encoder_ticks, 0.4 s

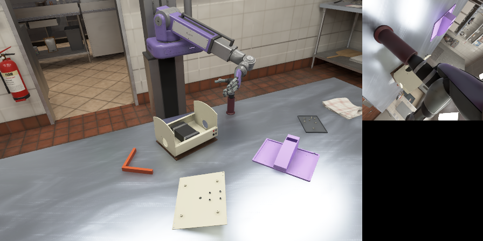R joints -33 70 97 -74 -88 16, 581 94 158, -13 -98 -16, 97 -10 -22, 93, tips 15 -10 122, 21 103 119, 4 105 123, -13 106 119, -28 101 99. Torso joints 692. Base. Camera 1616 -464 711, -81 26 -53, 34 94 -6
1671,2841,97,1203,1043,2229,93,15,-10,122,21,103,119,4,105,123,-13,106,119,-28,101,99,692,0,0,2048

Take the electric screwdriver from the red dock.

1669,2844,98,1204,1040,2227,93,15,-10,122,21,103,119,4,105,123,-13,105,120,-28,102,98,692,0,0,2048
